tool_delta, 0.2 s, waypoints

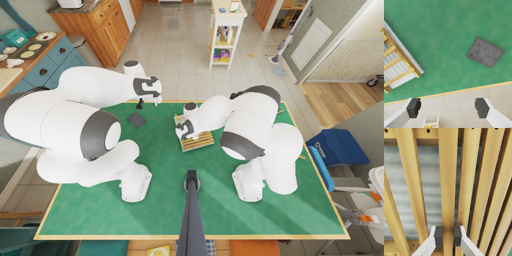R 0 834 463, 3 100 1, 28 0 -96, 15. L -290 656 573, 0 100 0, -98 0 22, 80. Head 0 60. Camera 1656, 0 87 50, 100 0 0

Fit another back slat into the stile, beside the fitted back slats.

R501500502500500500497 L500500500 E500500
